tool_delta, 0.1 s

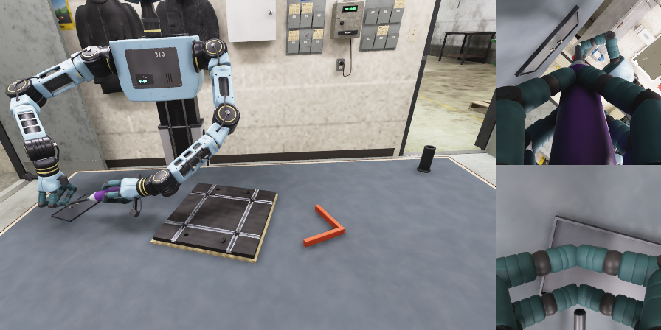R -681 516 746, -7 100 0, 9 1 100, 0, tips 19 -6 108, 19 5 107, -19 5 108, -19 -5 108. L -492 465 728, -96 23 12, -26 -73 -64, 0, tips 21 6 128, 19 -10 129, -19 -11 130, -19 13 130. Base. Camera 548, -2 46 89, 100 5 0

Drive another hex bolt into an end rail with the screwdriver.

R494501499501495498500t500506495i500492493m500490492r500510492 L499500500500500500499t498490496i500519490m500522488r500477488 B500500500
